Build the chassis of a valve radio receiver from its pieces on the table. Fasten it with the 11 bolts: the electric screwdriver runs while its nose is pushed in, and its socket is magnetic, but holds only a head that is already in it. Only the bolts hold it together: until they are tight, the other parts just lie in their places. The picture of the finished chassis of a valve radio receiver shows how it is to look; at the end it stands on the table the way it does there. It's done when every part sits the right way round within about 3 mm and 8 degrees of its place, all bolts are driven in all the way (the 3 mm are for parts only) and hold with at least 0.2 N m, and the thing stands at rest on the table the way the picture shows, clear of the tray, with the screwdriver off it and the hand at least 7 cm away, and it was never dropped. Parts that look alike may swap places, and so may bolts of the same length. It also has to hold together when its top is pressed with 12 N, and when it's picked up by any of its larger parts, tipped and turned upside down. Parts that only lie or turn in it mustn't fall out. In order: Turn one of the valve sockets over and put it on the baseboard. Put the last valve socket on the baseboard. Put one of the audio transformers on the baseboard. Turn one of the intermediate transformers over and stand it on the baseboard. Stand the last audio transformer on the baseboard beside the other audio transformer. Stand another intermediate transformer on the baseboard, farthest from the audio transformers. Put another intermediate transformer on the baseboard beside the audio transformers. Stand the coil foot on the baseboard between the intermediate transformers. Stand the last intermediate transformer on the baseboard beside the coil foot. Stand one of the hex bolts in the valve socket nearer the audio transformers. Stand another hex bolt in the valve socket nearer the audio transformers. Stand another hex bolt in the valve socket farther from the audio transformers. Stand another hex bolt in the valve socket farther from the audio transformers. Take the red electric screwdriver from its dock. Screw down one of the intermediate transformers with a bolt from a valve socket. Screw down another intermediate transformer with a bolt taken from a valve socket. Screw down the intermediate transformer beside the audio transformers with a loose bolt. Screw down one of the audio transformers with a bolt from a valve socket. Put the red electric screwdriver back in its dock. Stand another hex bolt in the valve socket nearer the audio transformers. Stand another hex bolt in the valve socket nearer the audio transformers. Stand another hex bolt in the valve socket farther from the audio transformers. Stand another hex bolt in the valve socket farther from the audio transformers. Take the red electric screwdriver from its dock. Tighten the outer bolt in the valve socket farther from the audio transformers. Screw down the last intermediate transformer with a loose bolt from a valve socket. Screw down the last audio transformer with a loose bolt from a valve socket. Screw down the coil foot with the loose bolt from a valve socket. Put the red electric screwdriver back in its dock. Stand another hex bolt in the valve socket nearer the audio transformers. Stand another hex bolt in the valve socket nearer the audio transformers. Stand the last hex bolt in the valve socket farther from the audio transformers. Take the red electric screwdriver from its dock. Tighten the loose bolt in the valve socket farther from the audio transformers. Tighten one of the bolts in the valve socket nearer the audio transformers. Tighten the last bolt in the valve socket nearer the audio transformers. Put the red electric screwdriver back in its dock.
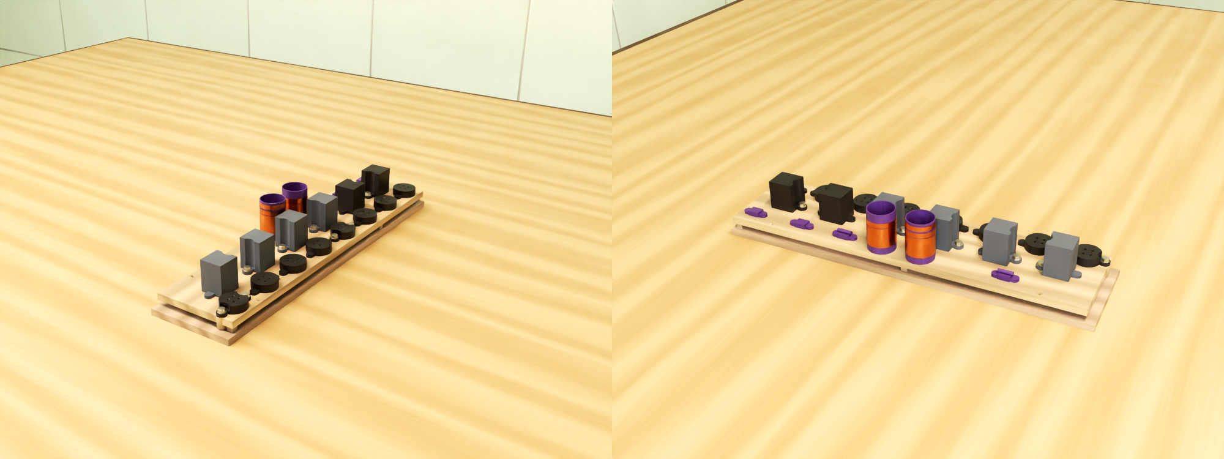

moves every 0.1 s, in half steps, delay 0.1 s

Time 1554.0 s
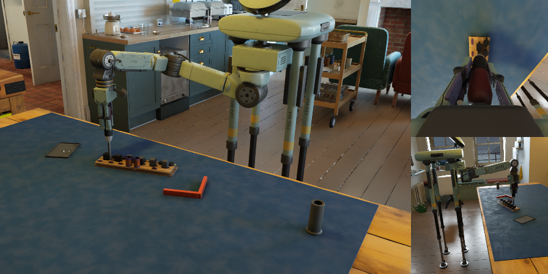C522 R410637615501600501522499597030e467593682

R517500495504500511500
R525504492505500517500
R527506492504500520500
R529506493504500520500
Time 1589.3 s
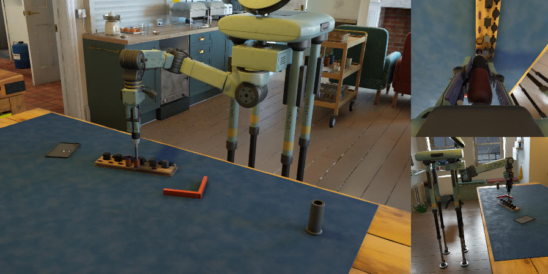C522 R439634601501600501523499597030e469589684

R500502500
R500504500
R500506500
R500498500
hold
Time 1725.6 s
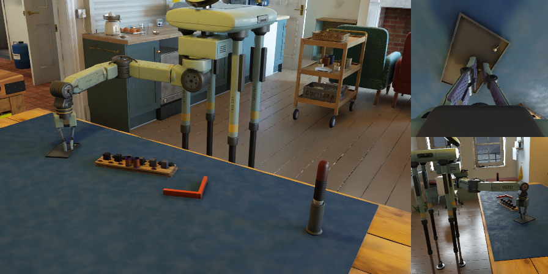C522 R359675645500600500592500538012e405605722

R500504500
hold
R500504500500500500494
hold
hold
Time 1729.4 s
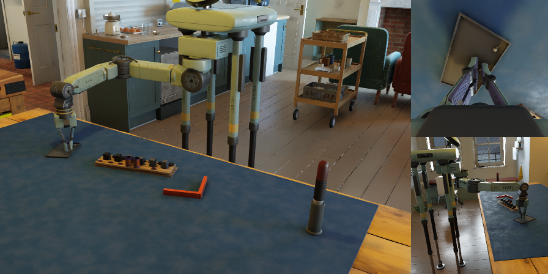C522 R359675645500600500592500538006e405606722

R500458500
R503434497
R515424487500498500500
R539432471500492500500e502472493
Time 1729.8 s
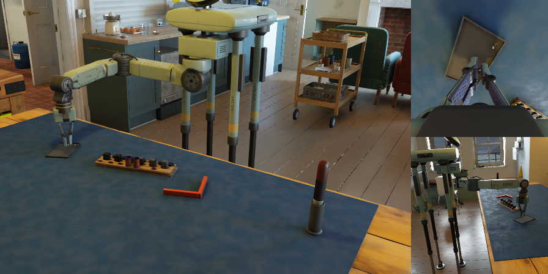C522 R359667645500600500592500538006e406601722

R562454458500486500500
R577478451500484500500
R582494448501484498500
R580500440499482498500
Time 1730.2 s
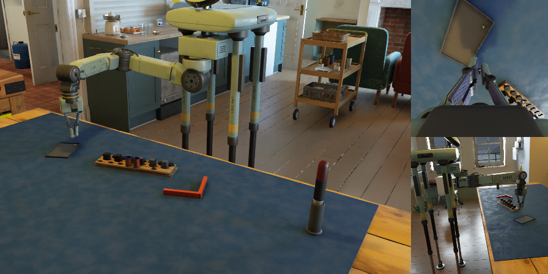C522 R371656637499600500589501546006e406596721

R581500436500482500500
R582500439500482500500
R583500443499482498500
R586502445499482498500
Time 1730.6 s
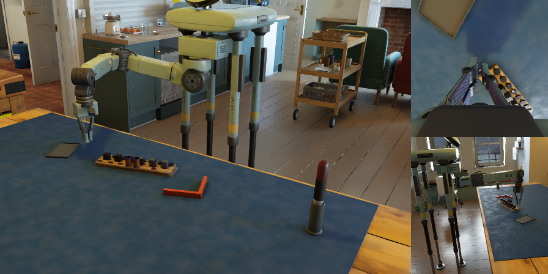C522 R388656624499600500582501557006e405595713

R584502445500484500500
R584502445499484498500
R586502445499482498500
R585500443499482498500
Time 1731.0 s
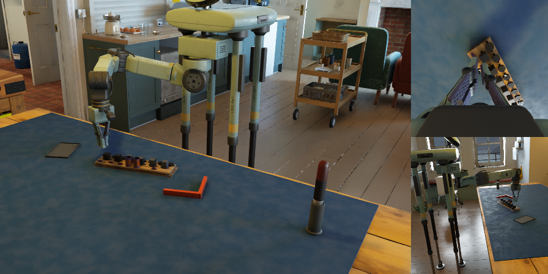C522 R407656612499600500574500568006e404594702

R586498440500482500500
R584498441500482500500
R584498441500482500500
R581498444499484498500
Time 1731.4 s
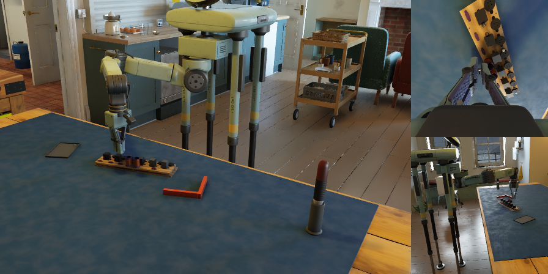C522 R426656599500600500564500577006e405593687

R580498446498482499500
R583500450498482501500
R585502449500482500500
R580504448500484500500
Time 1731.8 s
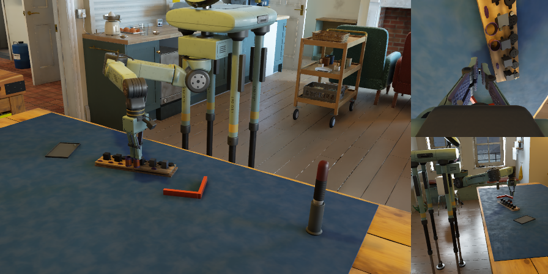C522 R444656587500600500553500585006e408593670

R584504445498482499500
R581500444498482499500
R581500444500484500500
R581502444500484500500
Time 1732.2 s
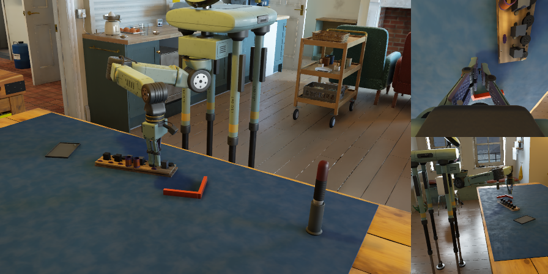C522 R462656575500600500541500591006e416593653

R581502444498482501500
R582500441498482499500
R581500442498482499500
R577500445498484501500
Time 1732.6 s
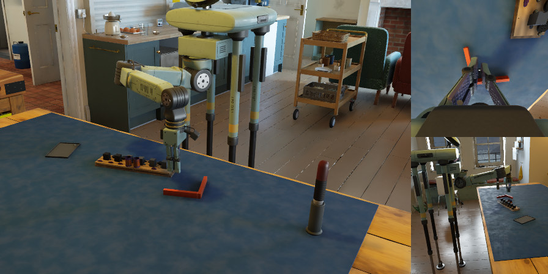C522 R480656563500600500529500596006e428594637

R571506451500486500500
R551520468499490498500
R528534483498494499500
R510542491
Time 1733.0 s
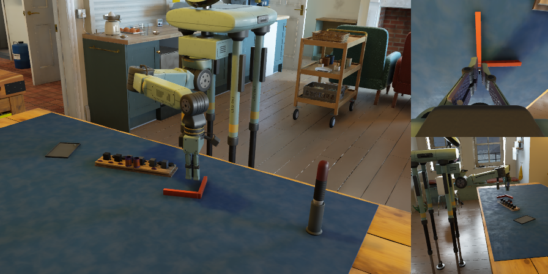C522 R495658553500600501519499598006e441597625

R503546495
R502542499
R502528499
R500512500
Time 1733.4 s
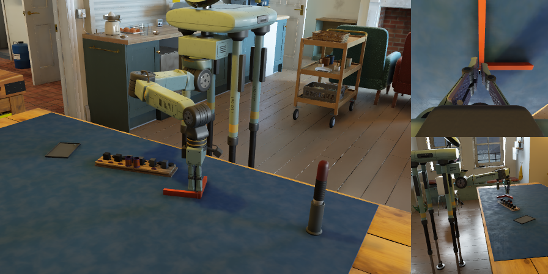C522 R496668551500600500518500598006e442601624

R500504500
hold
hold
hold
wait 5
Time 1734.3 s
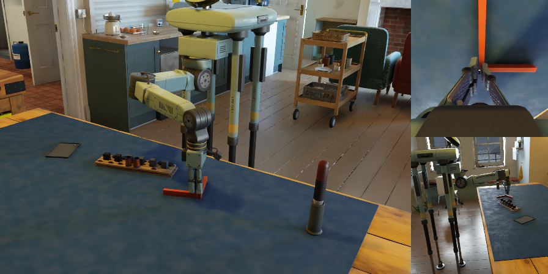C522 R496669551500600500518500598006e442602624

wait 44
R502502499
R502504501
R502506501
hold
R500502500
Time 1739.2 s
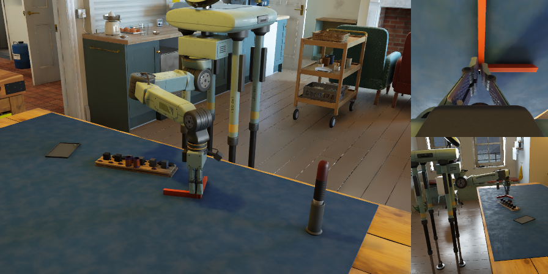C522 R497670551500600500518500598006e442603624

R498502501
R500504500
R500504500
R501504502
hold
R502506501
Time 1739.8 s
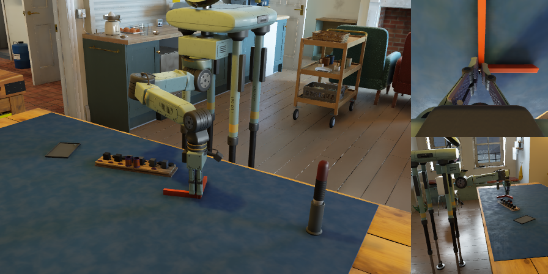C522 R497671551500600499518501598006e442603624

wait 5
R501506502500498500503
R501504502
R501504502502500499506
R502500499499500490500
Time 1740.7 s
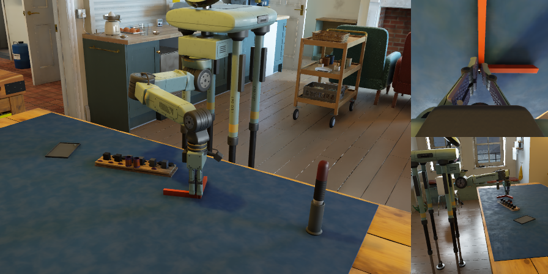C522 R497671552500600499517501599009e442603624

R502496499497500478500
R500496500495500462500
R498496501491498449500
R496496501490500440500
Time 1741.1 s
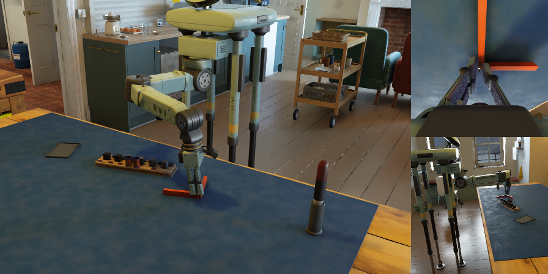C522 R497670552516599497517500599013e436607628

R498496501490500438500
R498500499489500436500
R498500499490500440500
R496502499490500440500
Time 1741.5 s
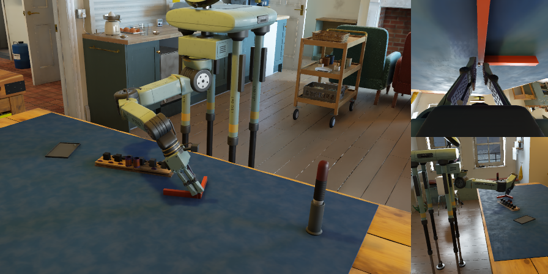C522 R497669552557581490516500599013e425626640

R496504499491498442500
R498504499492498454500
R500504500494500466500
R502502501497500484500
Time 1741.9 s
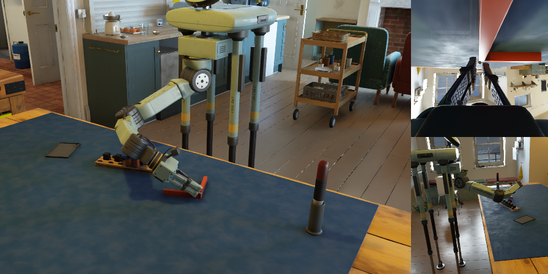C522 R496670551585551486516500599013e425646648

hold
R500500500500500500500
hold
hold
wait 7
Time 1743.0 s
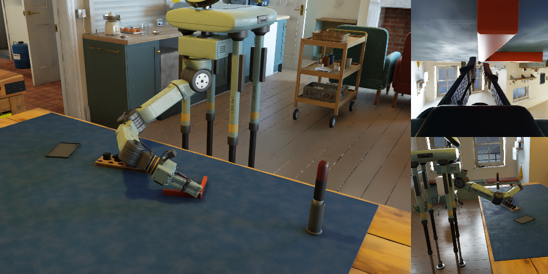C522 R496670552588544486516501599013e426649649

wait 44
R499502498
R499504498
hold
hold
R500500500500500500493
hold
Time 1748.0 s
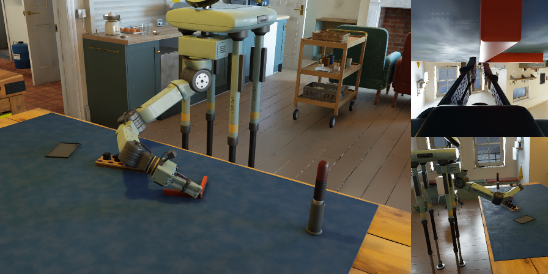C522 R496671551588544486516501599013e427649649

hold
hold
hold
hold
